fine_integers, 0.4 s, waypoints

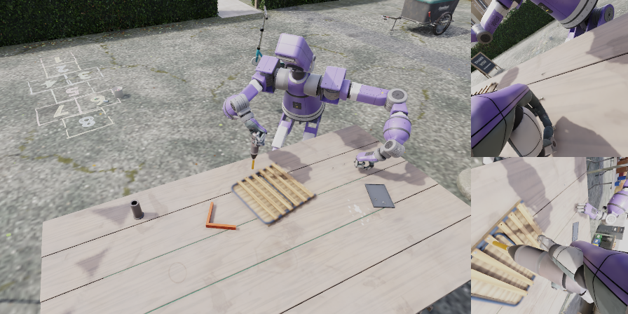R 656 -26 222, 74 25 -63, -56 75 -36, 0, tips 70 93 79, 21 38 85, 5 39 74, -12 43 47. L 332 443 11, 0 -1 -100, 17 99 -1, 0, tips 18 -40 106, 19 -53 108, 7 -44 68, -10 -41 61. Base. Camera 1641 343 1063, -69 -33 -64, -42 91 -1
65569,-2629,22168,-8837,20684,-883,0,7038,9293,7886,2106,3819,8457,457,3873,7355,-1245,4259,4712,33196,44317,1075,2692,31291,-101,0,1762,-4006,10603,1896,-5271,10790,671,-4374,6758,-1008,-4149,6067,0,0,0

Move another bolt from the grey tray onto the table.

65503,-2641,22266,-8865,20735,-890,0,6461,9543,8065,2101,3654,7908,490,3907,6696,-1314,4532,4636,33210,44359,-344,2785,31264,35,0,1775,-4196,10501,1897,-5072,10680,662,-4396,6729,-1007,-4148,6075,6,0,1
